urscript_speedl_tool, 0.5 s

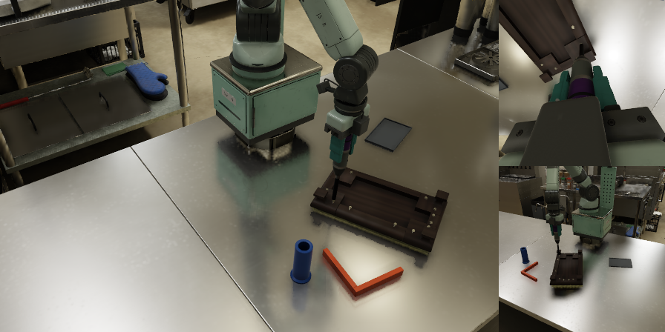R 214 677 839, 0 100 2, -73 1 -69, 33. Camera 882, 0 65 76, 100 0 0

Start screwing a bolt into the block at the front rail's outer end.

speedl(in_tool([-0.001, -0.003, 0.004, -0.01, 0.01, 0.00]), a=5)
rq_move(192)
